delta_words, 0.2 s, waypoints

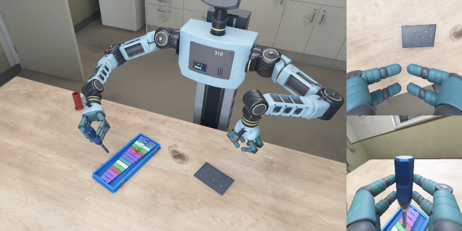R -273 751 714, 19 28 -94, -96 24 -13, 23, tips 19 -19 130, 19 20 131, -19 20 131, -19 -19 131. L 284 777 691, 1 100 1, -73 0 69, 7, tips 19 12 109, 19 -12 109, -19 -13 109, -19 12 109. Base. Camera 987, 2 67 74, 100 -3 0

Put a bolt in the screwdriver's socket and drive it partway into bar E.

R right 18 down 3 away 2 tipaway 4 ccw 2 tipright 11 close 15t500525487i500462477m500463478r500538477 L left 55 down 25 away 6 cw 4 tipleft 1 close 7t500495497i500506496m500506496r500493496 B500500500
